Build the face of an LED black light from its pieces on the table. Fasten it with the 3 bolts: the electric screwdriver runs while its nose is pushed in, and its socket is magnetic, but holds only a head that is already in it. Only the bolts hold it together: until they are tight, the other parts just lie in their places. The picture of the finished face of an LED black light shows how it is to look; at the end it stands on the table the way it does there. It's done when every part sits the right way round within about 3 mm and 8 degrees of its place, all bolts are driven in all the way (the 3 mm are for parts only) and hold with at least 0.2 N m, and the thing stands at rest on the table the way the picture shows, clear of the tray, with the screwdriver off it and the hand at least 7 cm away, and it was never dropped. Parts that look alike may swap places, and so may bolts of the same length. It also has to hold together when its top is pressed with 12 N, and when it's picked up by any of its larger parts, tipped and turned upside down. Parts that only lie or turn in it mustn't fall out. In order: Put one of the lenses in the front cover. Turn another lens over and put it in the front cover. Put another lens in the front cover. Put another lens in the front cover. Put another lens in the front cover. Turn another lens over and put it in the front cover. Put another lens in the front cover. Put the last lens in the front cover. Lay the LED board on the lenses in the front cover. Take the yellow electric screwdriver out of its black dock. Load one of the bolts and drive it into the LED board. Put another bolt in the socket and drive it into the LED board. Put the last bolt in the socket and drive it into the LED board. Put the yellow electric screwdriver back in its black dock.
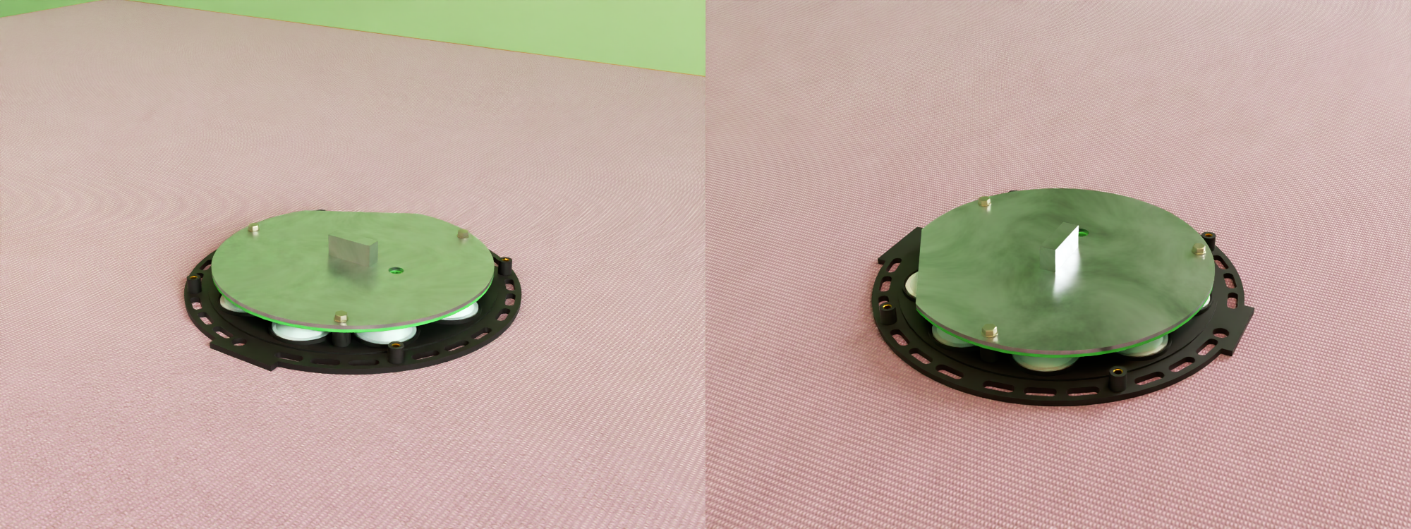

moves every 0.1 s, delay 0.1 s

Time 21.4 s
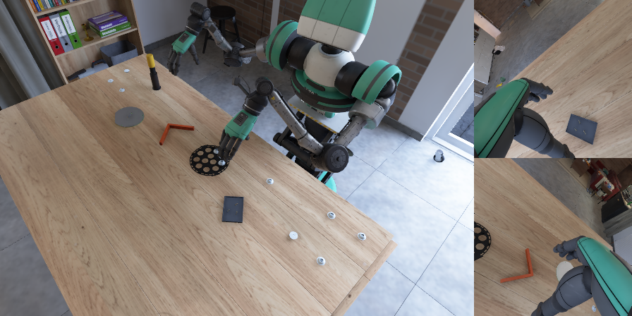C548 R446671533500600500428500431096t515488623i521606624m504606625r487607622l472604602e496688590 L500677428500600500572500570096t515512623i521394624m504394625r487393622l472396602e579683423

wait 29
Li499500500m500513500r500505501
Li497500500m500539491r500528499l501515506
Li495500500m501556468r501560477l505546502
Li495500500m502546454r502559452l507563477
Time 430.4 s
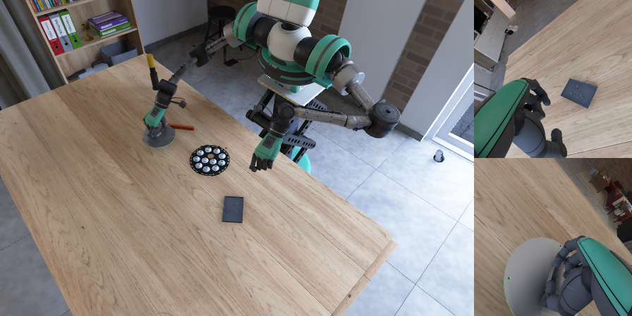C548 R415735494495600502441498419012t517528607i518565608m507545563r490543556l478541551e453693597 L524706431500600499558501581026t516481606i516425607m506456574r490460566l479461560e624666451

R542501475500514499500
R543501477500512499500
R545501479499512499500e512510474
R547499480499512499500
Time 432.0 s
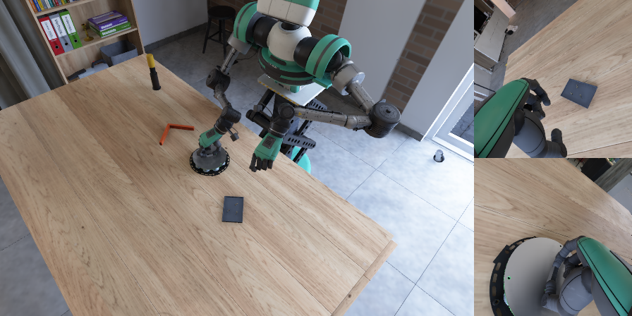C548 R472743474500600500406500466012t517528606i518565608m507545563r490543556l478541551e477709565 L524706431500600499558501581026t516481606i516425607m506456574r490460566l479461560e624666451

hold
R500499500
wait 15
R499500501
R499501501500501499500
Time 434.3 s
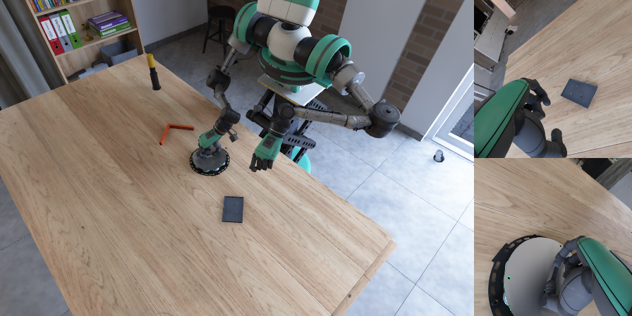C548 R471744474501600500406501466012t517528606i518565608m507545563r490543556l478541551e477709565 L524706431500600499558501581026t516481606i516425607m506456574r490460566l479461560e624666451

hold
R501501500
R501502500
Rt502509497
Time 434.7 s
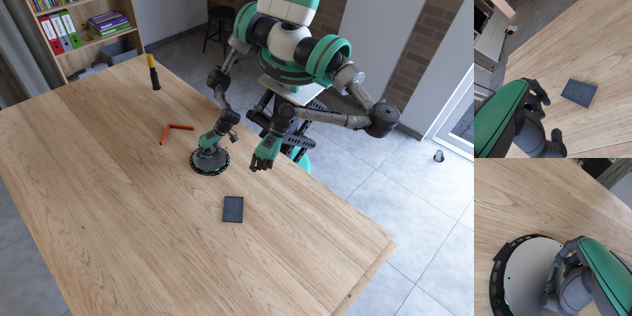C548 R472745474501600500406501466012t517528606i518565608m507545563r490543556l478541551e477709566 L524706431500600499558501581026t516481606i516425607m506456574r490460566l479461560e624666451

R500501500
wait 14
Rt500509496
hold
hold
hold
hold
hold
hold
hold
Rt500508497i501491496
R500499501500498500500t501507497i501493496
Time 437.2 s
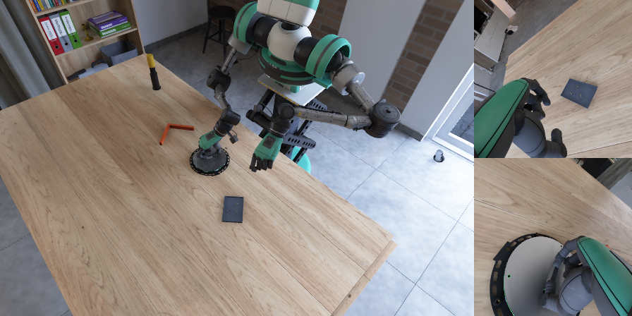C548 R472746474501600500406501466012t517528607i518565607m507545563r490543556l478541551e477710566 L524706431500600499558501581026t516481606i516425607m506456574r490460566l479461560e624666451

R500499501500496500500t500506498
Rt500505498i501494497
hold
Rt500504498i501495497
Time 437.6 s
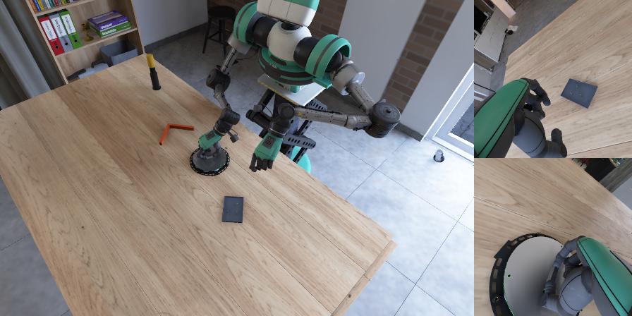C548 R472746474501600500407501463012t517528607i518565607m507545563r490543556l478541551e477710567 L524706431500600499558501581026t516481606i516425607m506456574r490460566l479461560e624666451

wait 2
Ri500495498
Rt500503499l501500501
Rm500500501
Rr500500501
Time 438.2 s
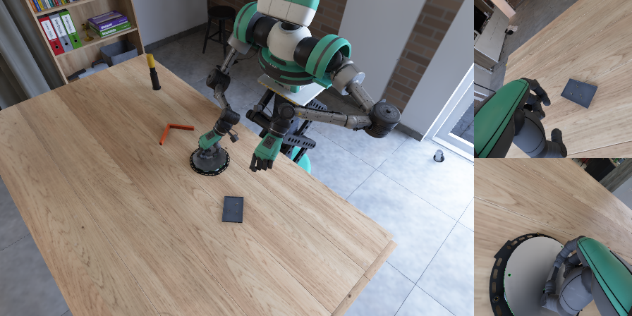C548 R472746474501600500407501463012t517528607i518565607m507545563r490543556l478541551e476710567 L524706431500600499558501581026t516481606i516425607m506456574r490460566l479461560e624666451

hold
Ri501496498
hold
hold
hold
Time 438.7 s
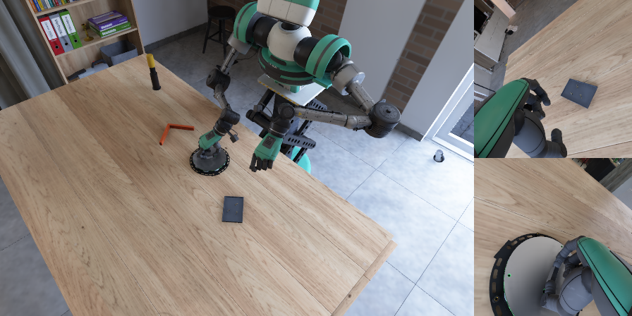C548 R472746474501600500407501463012t517528607i518565607m507545564r490543557l479541552e476710567 L524706431500600499558501581026t516481606i516425607m506456574r490460566l479461560e624666451

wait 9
R500499500500499500500t499503498
R500500501
R500500501500499500500
Rt500503499
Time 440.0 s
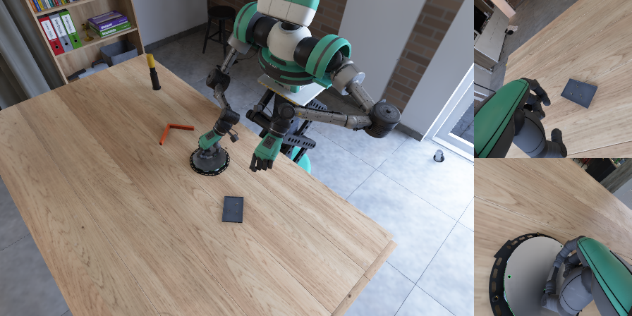C548 R471746474501600500408501462012t517528606i518565607m507545564r490543557l479541552e476710567 L524706431500600499558501581026t516481606i516425607m506456574r490460566l479461560e624666451

R500499501500499500500
hold
R500500500
hold
hold
